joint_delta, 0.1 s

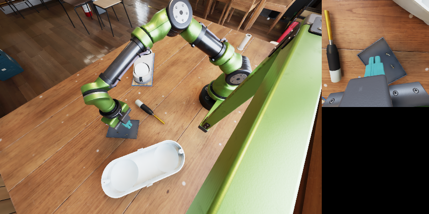R joints -27 56 54 78 -62 85 -135, 236 426 66, -16 -4 -99, -22 98 0, 2. Camera 21 451 527, 30 -36 -88, -77 -64 0

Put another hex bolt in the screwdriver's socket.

R551427543655509422636498
